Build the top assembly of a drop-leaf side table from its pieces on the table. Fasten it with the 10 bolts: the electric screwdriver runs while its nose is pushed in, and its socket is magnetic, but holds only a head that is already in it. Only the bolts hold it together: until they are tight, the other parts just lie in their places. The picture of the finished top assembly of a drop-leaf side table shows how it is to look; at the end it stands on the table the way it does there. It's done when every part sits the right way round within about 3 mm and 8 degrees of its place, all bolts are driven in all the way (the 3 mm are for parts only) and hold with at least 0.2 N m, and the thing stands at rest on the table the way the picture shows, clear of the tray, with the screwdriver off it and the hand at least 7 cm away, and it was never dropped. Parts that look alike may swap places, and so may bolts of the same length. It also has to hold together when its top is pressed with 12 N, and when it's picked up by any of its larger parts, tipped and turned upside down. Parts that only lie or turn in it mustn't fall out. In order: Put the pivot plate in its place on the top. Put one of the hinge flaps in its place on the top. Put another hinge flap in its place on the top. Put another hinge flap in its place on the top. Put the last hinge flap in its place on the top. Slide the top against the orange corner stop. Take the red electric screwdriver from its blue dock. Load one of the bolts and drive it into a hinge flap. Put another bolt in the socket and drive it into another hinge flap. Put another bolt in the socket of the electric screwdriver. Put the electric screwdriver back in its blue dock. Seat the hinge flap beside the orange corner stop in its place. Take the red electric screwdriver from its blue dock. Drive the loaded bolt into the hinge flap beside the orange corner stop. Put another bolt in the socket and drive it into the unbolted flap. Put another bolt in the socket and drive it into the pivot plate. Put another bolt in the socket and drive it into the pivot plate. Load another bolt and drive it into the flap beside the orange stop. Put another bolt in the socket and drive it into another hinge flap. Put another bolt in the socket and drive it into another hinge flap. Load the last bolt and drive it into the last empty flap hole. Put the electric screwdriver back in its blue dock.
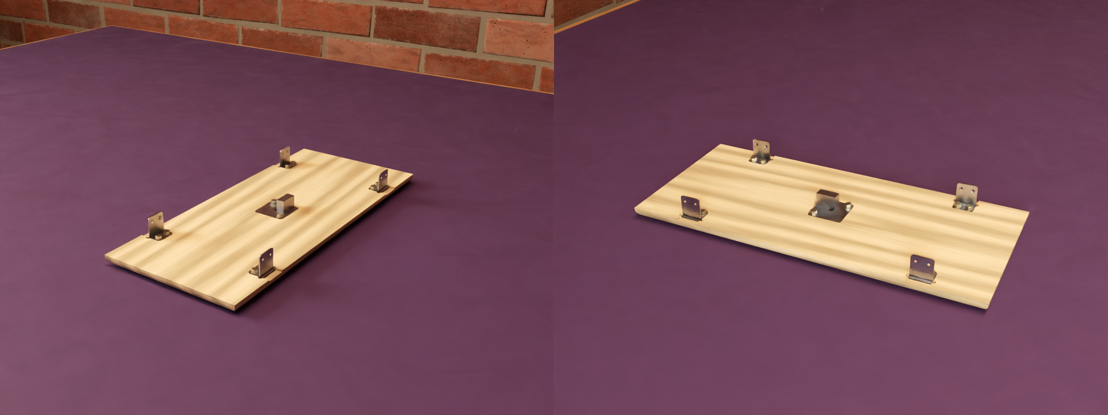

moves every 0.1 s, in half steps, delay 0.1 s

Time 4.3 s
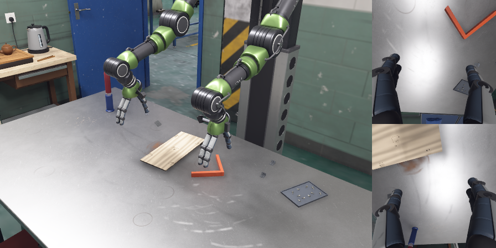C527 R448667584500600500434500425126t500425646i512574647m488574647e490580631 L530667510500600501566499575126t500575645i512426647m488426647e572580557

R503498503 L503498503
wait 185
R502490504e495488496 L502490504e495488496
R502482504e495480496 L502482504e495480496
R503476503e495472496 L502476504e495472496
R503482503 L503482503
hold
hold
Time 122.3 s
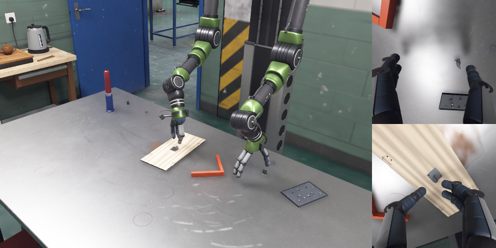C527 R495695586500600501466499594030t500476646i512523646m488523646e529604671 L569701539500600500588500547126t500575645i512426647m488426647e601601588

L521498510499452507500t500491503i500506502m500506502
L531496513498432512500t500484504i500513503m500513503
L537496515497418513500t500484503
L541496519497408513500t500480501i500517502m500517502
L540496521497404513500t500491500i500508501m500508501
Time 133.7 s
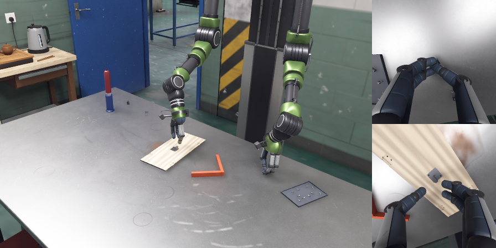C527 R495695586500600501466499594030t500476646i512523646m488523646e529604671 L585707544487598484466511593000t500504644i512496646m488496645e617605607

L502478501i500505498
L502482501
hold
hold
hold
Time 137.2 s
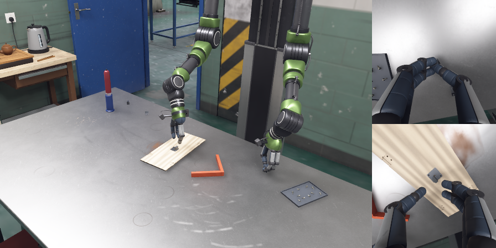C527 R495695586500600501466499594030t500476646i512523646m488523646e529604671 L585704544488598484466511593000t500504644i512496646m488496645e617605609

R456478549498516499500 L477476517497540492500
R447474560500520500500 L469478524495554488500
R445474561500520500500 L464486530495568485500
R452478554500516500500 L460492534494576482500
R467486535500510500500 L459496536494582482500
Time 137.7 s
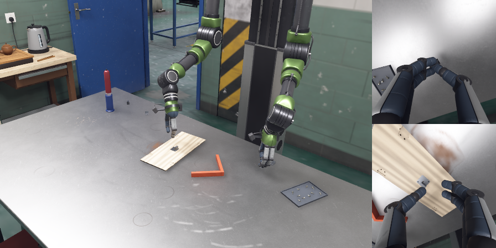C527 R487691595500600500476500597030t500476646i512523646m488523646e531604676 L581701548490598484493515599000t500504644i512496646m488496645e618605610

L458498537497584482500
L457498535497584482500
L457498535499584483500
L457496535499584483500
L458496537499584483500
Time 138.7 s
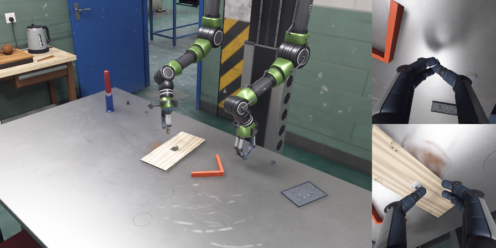C527 R483690599500600500480500598030t500476646i512523646m488523646e532605678 L564700562498599488590507543000t500504644i512496646m488496645e613605605

L459498536502584486500
L457496535502584486500
L458496537505584485500
L458496537505584485500
L458496537505586485500t500495498
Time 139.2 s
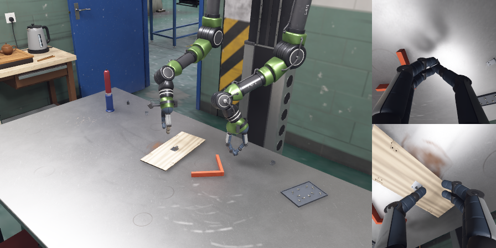C527 R483690599500600500480500598030t500476646i512523646m488523646e532605678 L556700569501599490599497486000t500504644i512496646m488496645e609604604

L459496536503586487500
L458496537505586488500
L456496536506584490500
L456496536508584488500
L456496536508584488500
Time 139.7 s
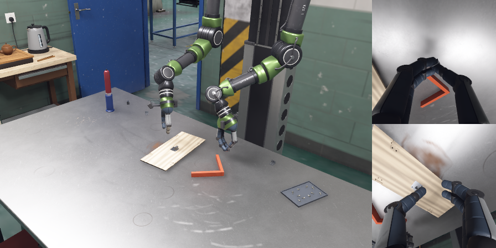C527 R483690599501600500480500598030t500476646i512523646m488523646e532605678 L547699576505599491573490433000t500504644i512496646m488496645e606604605

L456496536508586488500
L459498536509586489500
L459498536509586489500
L462498536509584489500
L462498536511584491500
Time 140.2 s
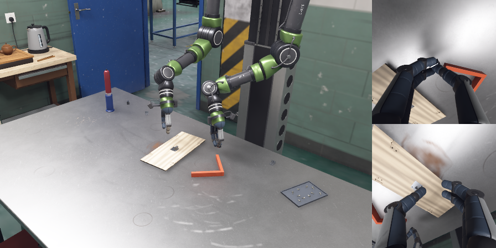C527 R482690599501600500480500598030t500476646i512523646m488523646e532605678 L538699583509599493523491403000t500504644i512496646m488496645e605604607

L460496534511584491500
L458496537512586492500
L458496537512586492500
L458496537515586492500
L458498537515584492500
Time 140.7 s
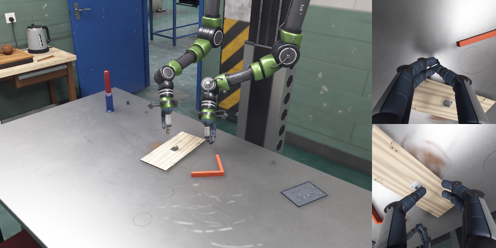C527 R483690599501600500480500598030t500476646i512523646m488523646e532605678 L530699590513599494464499407000t500504644i512496646m488496645e606604607

L456498536515584492500
L457498535516582493500
L459498533515580495500
L465502528514572496500
L472508524511560496500
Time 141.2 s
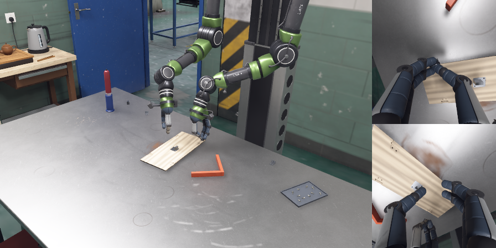C527 R482690599501600500480500598030t500476646i512523646m488523646e532605678 L521698597517599497420512442000t500504644i512496646m488496645e603604608

L481516516508542497500
L487522510506528500500
L496526505
L497524503503506500500
L502516501
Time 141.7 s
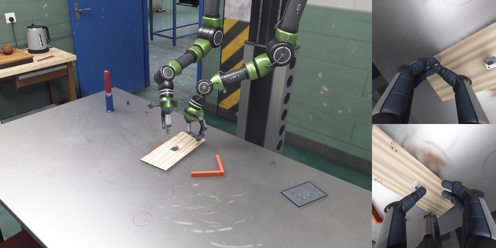C527 R482690599501600500480500598030t500476646i512523646m488523646e532605678 L517702601518598497406516469000t500504644i512496646m488496645e599603607

L502508501
hold
hold
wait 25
L503500500499498502500
L501502498497494503500
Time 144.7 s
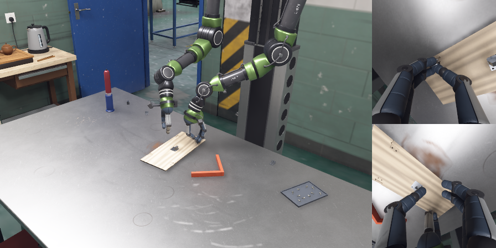C527 R482690599501600500480500598030t500476646i512523646m488523646e532605678 L517704601518598498406517469000t500504644i512496646m488496645e597603607

L501504496496492502500
L500506497
L501504498
hold
hold
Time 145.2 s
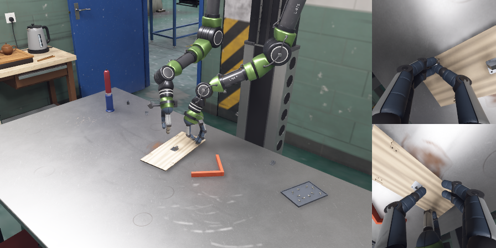C527 R482690599501600500480500598030t500476646i512523646m488523646e532605678 L517705600518598496407515466000t500504644i512496646m488496645e597603607

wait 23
L500500500
hold
hold
L500500500
L501500498
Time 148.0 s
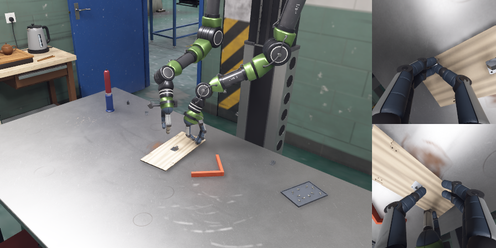C527 R482690599501600500480500598030t500476646i512523646m488523646e532605678 L517705600518598496407515466000t500504644i512496646m488496645e596602607

L500500497
hold
L500500500499500504500
L503500500496500507500
L504500501495502512500
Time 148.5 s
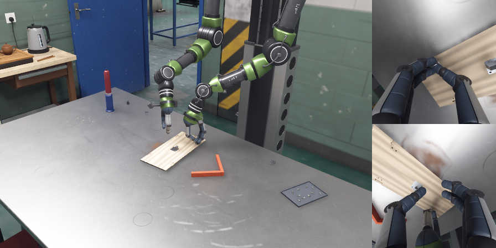C527 R482690599501600500480500598030t500476646i512523646m488523646e532605678 L516705600517598496407515465000t500504644i512496646m488496646e596602607

L503500503494504513500
L506500502495504512500m500505498
L504500501498502509500
hold
hold
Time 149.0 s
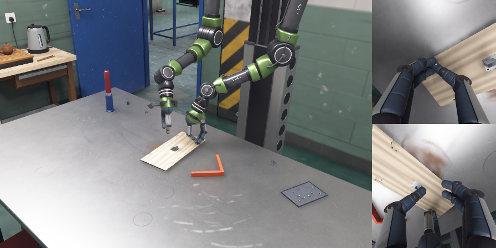C527 R483690599501600500480500598030t500476646i512523646m488523646e532605678 L517705600510599493406507467000t500504644i512496646m488496646e601603608

hold
hold
hold
hold
hold
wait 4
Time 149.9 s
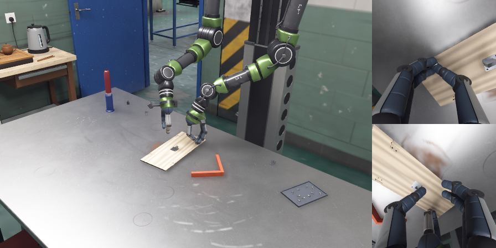C527 R482690599501600500480500598030t500476646i512523646m488523646e532605678 L517705600509599493406506467000t500504644i512496646m488496646e601603608

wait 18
Lt500496498i500504498m500504498
Lt500499499i500501499m500501499
Lt500501500i500499500m500499500
Lt500502500i500498500m500498500
Lt500503500i500497500m500497500
Lt500503500i500497500m500497500
Lt500503500i500497500
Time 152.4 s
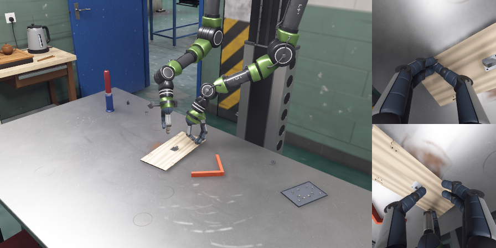C527 R482690599501600500480500598030t500476646i512523646m488523646e532605678 L517705600509599493406506467000t500506644i512493646m488494646e601603608

hold
Lt500504501i500497501m500496501
L502496501t500504501i500497501
L502492501t500506501i500495501m500494501
L502488501t500506500i500495500
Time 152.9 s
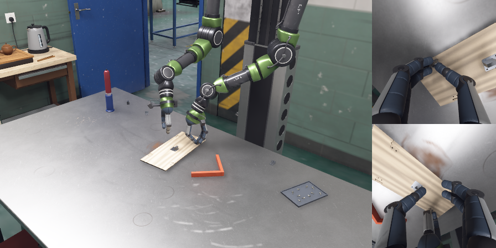C527 R482690599501600500480500598030t500476646i512523646m488523646e532605678 L517705600509599493406506467004t500511645i512489646m488490646e601603608

L502482501t500504500m500496500
L502472501t500507500i500493500m500493500
L502466501
L502472501
hold
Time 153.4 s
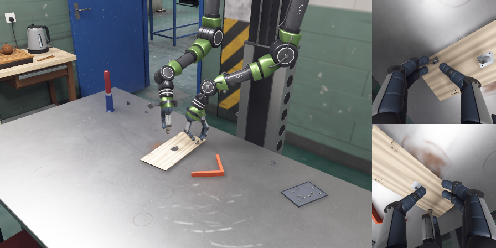C527 R482690599501600500480500598030t500476646i512523646m488523646e532605678 L517701600509599493406506467021t500520645i512481647m488481647e604604608

hold
hold
L503498500
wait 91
R499488504500496500500 L505490497502498501500
R492472509500490500500 L512476486502494501500
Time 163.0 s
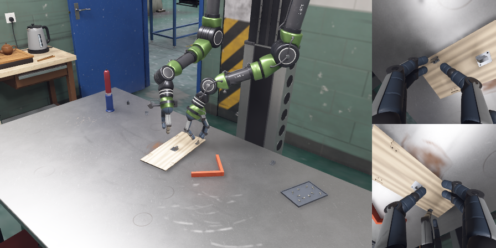C527 R482690599501600500480500598030t500476646i512523646m488523646e532605678 L517699600509599493406506467023t500521645i512480647m488480647e605604607

R487456515500484500500 L525464471500488503500
R486446517500478500500 L537454453500480503500
R490452515500482500500 L554452436502472504500
R494468510500488500500 L565454421502466507500
L571456411502464507500
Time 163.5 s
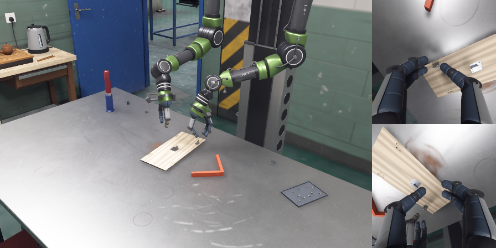C527 R480682601501600499470501596030t500476646i512523646m488523646e533605679 L522693594508600495409505458024t500521645i512480647m488480647e613605607

L572458403500462506500
R500498500 L571458401500462506500
L571460401500460506500
L572460403500460506500
L572460406500462506500
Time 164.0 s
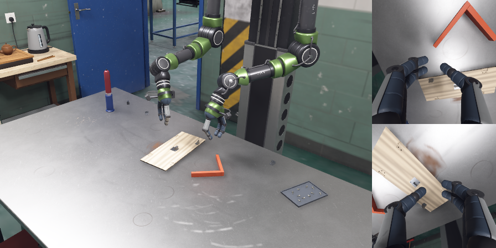C527 R480681602501600500468501595030t500476646i512523646m488523646e533605679 L535685575504600499423502436023t500521645i512480647m488480647e626604610

L567464415500466506500
L558470426500470506500
L541478446499478504500
L524486468
hold
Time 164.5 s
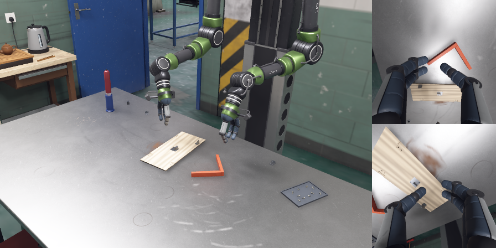C527 R480681602501600500468501595030t500476646i512523646m488523646e532605679 L547678559500600501440500420023t500521645i512480647m488480647e630603615

hold
hold
hold
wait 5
R502502501 L502504501
R502516501e500516500 L502516501e497518497
